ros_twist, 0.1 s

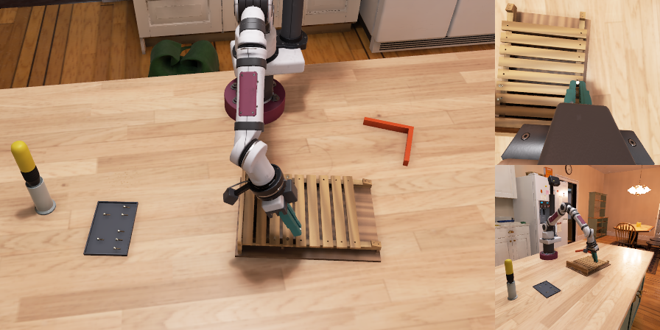R 490 17 82, 7 40 -91, 98 -18 0, 6. Camera 1131 -171 995, -67 9 -74, 13 99 0

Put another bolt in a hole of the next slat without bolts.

twist: {linear: {x: 0.002, y: 0.006, z: -0.038}, angular: {x: 0.00, y: 0.00, z: 0.00}}
gripper: {position: 0.004}
